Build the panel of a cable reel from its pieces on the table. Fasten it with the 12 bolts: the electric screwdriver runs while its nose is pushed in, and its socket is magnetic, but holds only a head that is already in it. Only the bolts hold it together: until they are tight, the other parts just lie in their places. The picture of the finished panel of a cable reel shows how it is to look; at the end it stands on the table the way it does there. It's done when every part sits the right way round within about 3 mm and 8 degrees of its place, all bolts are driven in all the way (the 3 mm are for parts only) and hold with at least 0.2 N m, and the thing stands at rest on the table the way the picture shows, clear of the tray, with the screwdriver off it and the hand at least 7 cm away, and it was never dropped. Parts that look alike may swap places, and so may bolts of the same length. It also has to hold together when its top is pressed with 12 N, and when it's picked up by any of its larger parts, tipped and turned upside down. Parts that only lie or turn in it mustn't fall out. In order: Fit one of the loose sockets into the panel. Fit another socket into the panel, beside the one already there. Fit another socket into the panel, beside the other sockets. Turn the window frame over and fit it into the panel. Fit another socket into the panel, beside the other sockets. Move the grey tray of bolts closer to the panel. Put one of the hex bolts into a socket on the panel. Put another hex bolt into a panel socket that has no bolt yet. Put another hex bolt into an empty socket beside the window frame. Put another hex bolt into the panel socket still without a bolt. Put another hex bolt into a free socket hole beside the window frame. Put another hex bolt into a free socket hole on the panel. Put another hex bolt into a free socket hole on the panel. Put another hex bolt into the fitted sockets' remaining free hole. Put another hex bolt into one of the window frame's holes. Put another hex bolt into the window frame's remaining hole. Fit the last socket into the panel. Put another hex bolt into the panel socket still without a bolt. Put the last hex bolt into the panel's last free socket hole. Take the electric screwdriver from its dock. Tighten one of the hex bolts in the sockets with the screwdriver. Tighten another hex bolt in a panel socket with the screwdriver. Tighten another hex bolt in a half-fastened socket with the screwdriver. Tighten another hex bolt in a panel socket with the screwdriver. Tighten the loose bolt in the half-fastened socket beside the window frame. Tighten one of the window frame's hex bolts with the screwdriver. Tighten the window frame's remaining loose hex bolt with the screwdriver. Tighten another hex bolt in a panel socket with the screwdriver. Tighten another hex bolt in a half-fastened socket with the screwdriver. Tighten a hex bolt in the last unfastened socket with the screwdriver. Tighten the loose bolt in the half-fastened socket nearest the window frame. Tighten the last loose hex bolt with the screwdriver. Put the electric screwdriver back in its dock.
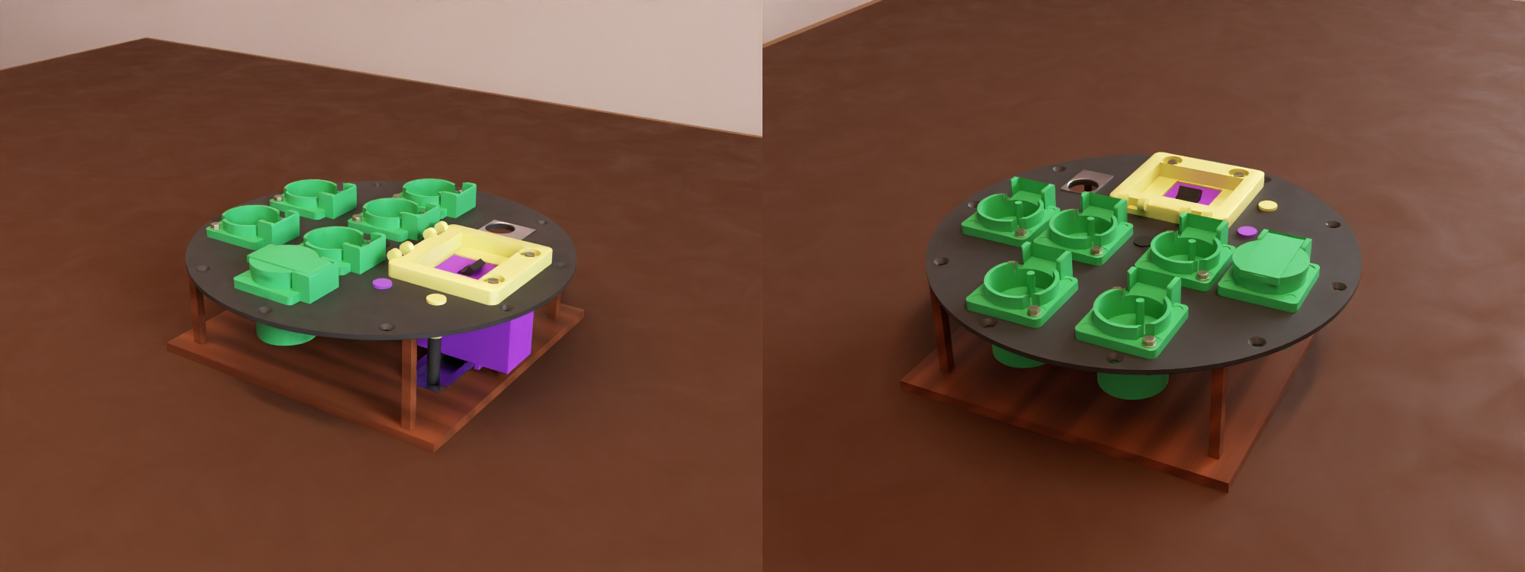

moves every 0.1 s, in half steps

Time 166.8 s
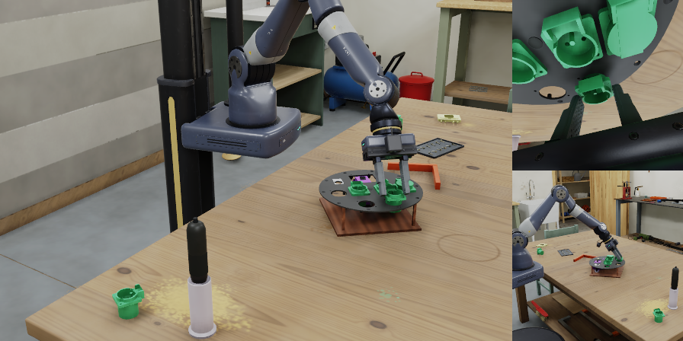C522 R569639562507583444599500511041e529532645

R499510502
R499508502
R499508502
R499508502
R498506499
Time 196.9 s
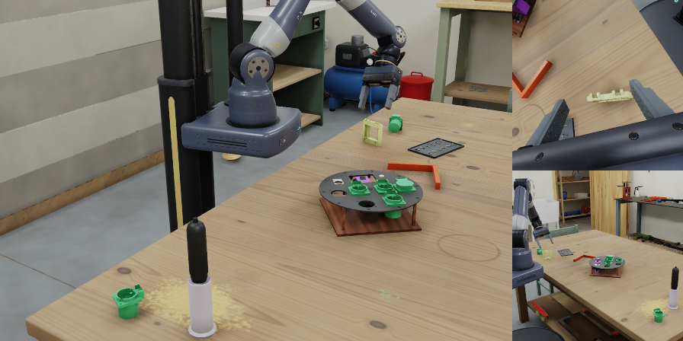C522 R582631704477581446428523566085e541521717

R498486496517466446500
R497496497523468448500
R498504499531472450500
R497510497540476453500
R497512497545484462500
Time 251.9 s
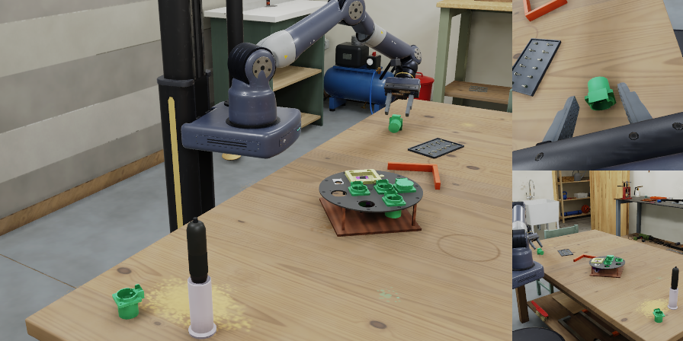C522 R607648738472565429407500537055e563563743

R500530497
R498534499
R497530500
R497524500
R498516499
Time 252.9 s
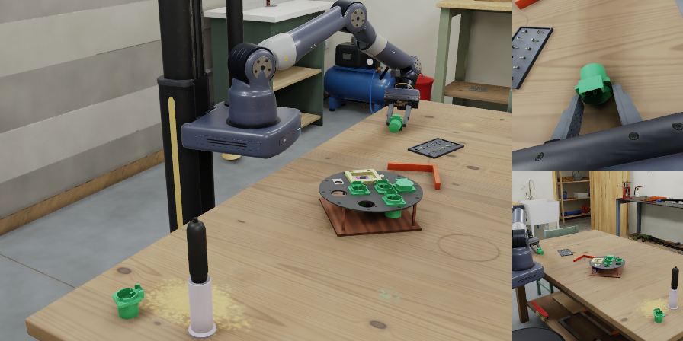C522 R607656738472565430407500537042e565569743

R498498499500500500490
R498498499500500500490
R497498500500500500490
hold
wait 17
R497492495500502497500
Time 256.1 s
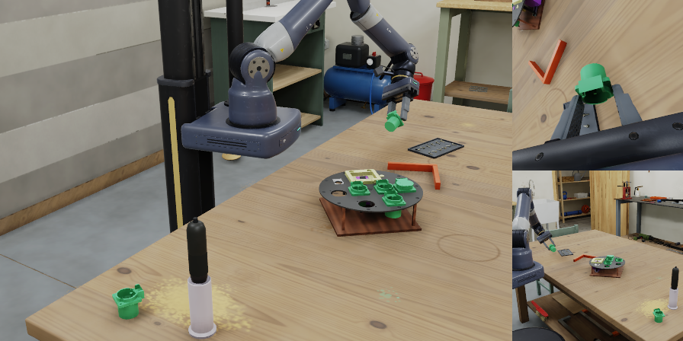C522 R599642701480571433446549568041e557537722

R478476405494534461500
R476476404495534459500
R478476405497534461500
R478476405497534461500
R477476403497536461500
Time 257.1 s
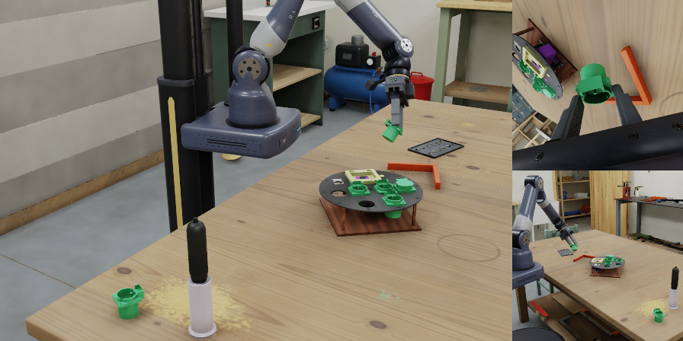C522 R588630649492578438540560569041e540518692

R478476405500536463500
R478476405501536464500
R476476404503538463500
R478478405503538463500
R478478408501538464500
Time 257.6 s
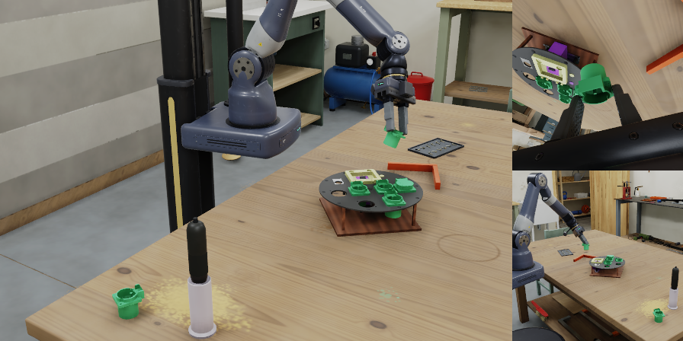C522 R582624623498581441579537549041e530515680

R478478405501538464500
R478478408503536466500
R477478415503534469500
R481480429503528474500
R487484444502522479500
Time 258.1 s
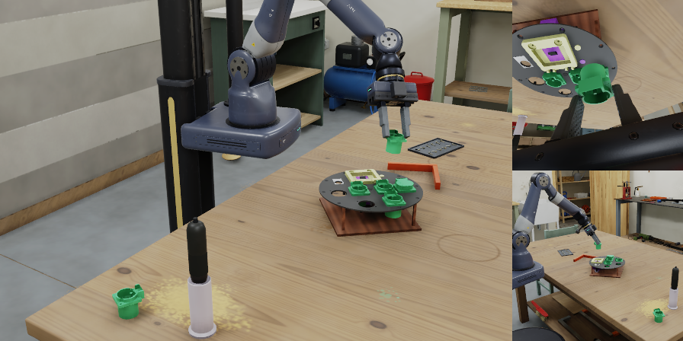C522 R577619599504582443598509519041e524514671

R489490460503516484500
R493492474501512490500
R496496489
hold
hold
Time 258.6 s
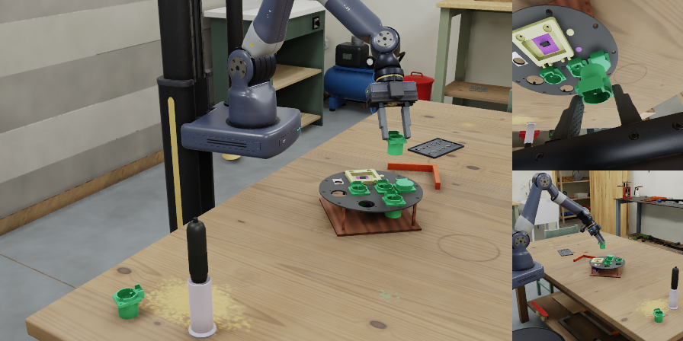C522 R575617593505582444599501510041e523515669

hold
B500499500
B499492500
B496478500
B493462500
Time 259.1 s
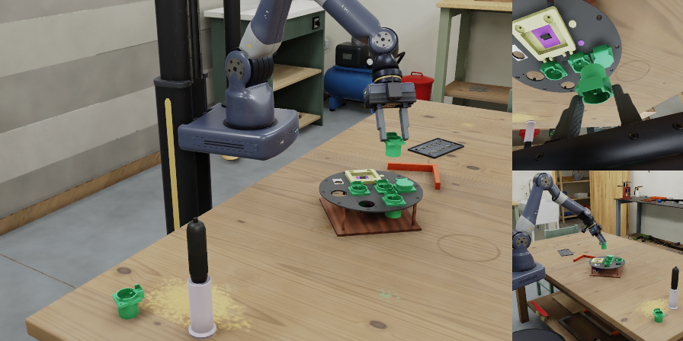C522 R572617588505582443599501510041e521515665

B491451500
R497500497501500498500 B490446500
B491447500
B492452500
B493462500
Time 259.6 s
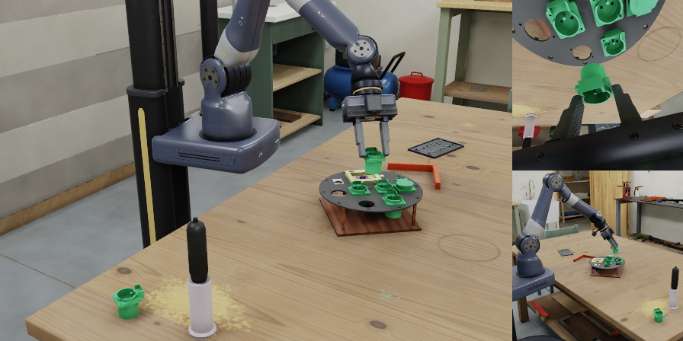C522 R556618564506583444599500510041e506515642

B495475500
hold
hold
hold
hold
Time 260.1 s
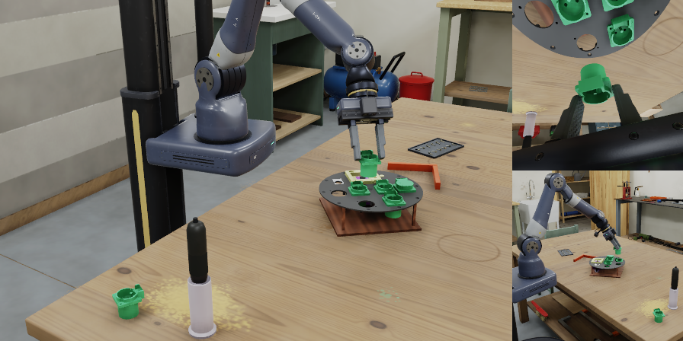C522 R554618561505583444599501510041e502515637

hold
hold
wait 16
R497510500501500493500
R496528499501500483500
R493544499502500479500
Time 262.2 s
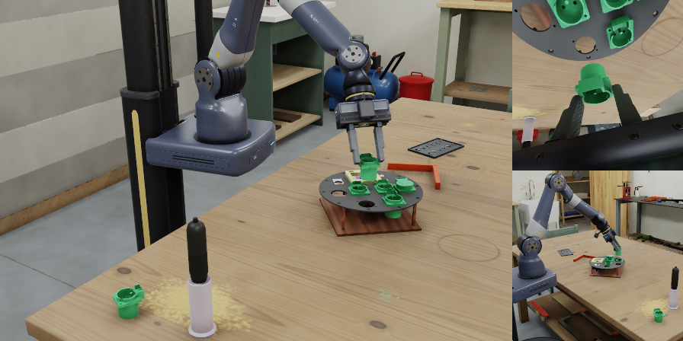C522 R554620561510582444599495510041e502515636

R493552499502500476500
R493544499501498480500
R496532499502498488500
R497518500
R499508502
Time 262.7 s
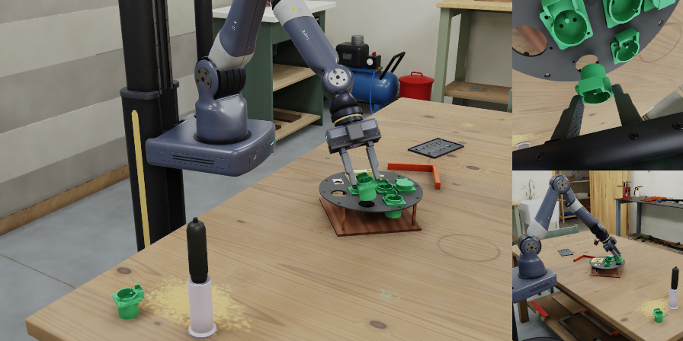C522 R553631560522581446597481511041e503518630

hold
hold
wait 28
R499502502
R500506500
R500510500501502498500
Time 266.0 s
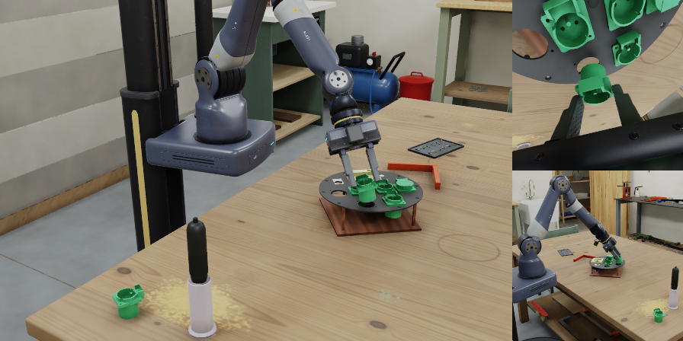C522 R553632560522581446598481511041e503518630

R499508502
R497508500500500500500
R497508500
R497506500
R497504500
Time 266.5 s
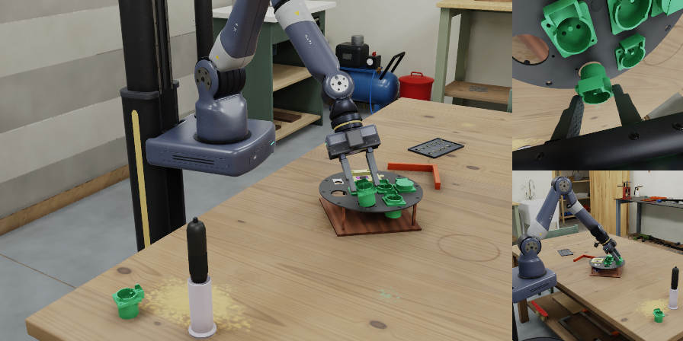C522 R553635560522581446598480510041e504519629

R497502500499500502500
R497502500499500504500
R499500502498500509500
R500500500498500512500
R501502498500500513500
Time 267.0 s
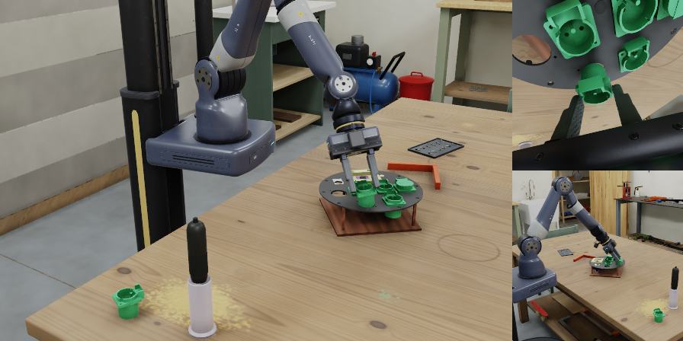C522 R553635560517582445598486511041e506520629

R503502500498500514500
R502504501498500514500
R502504501498500514500
R502506501498500512500
R502508501499500510500
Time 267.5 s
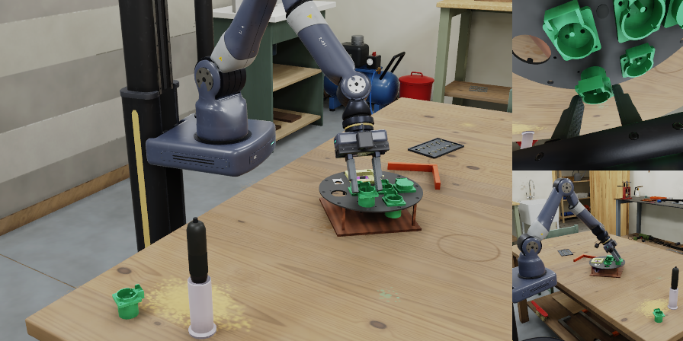C522 R554637560507583444599499511041e510522629

R500510500
R500510500499500502500
R500510500
R500510500
R500510500
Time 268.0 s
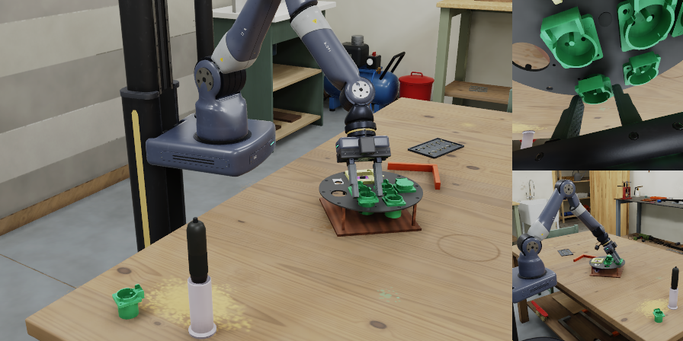C522 R554640560505583444599501510041e512524627

R497508500
R497508500
R500508500
R500506500
R498504499
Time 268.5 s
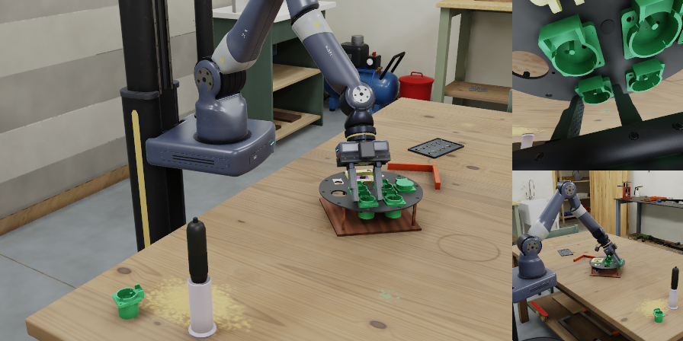C522 R554642560505583444599501510041e514525626

hold
hold
hold
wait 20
R500500500500500500514
R500500500500500500507
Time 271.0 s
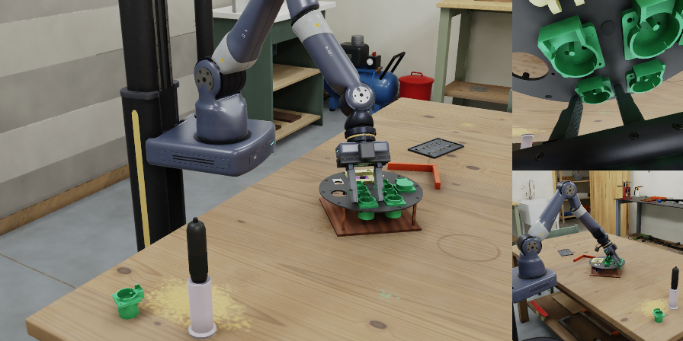C522 R554643560505583444599501511048e514526626

hold
R497498500
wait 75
R499490502
R500472503
R507458516502494504540
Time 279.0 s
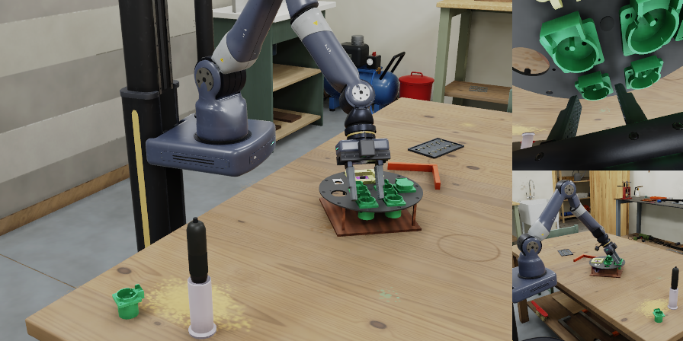C522 R554640560505583444599501511048e512524627

R522458542504484511540
R537466565507474516540
R544478579509468521540
R547488584510466522537
R547496587509464521500
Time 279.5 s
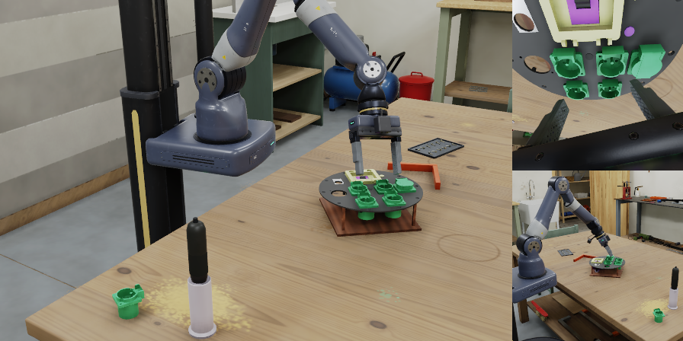C522 R564632578504587451593515535090e512519638

R546500586509464521500
R546500586510464519500
R547502584511464517500
R548504585511462517500
R547504584510462516500
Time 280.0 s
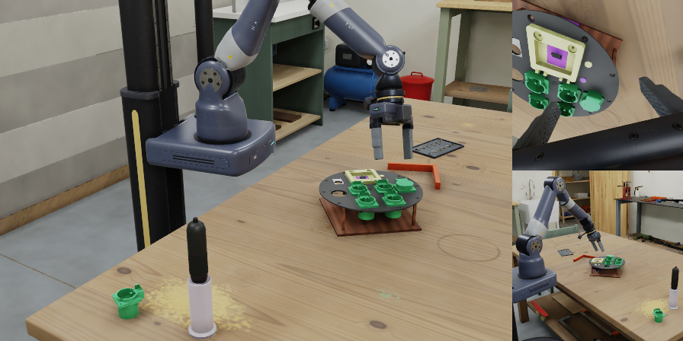C522 R577633601503592460571526566109e518520647

R548502585510462516500
R550504589511462515500
R547504587511462515500
R546502586510462513500
R547502587511462512500
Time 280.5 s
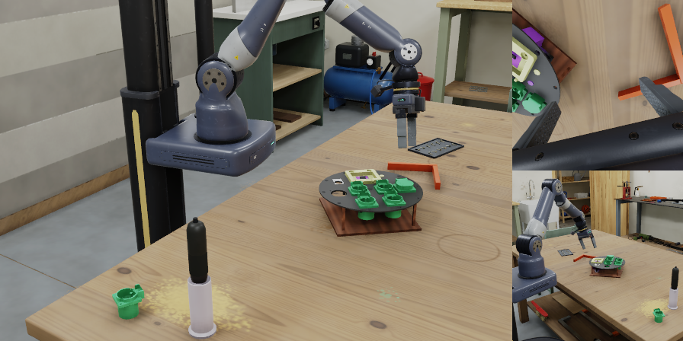C522 R591634625502595470538527588109e525524655

R547502587512460510500
R545502583512460510500
R547502584511460509500
R548502585511460509500
R547502584511462509500
